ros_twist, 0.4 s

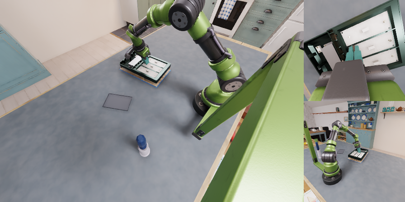R 467 11 68, -2 -34 -94, -100 6 0, 6. Camera 27 448 533, 36 -41 -84, -75 -67 0

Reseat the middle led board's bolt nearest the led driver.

twist: {linear: {x: 0.000, y: 0.000, z: -0.002}, angular: {x: 0.00, y: 0.00, z: 0.00}}
gripper: {position: 0.000}
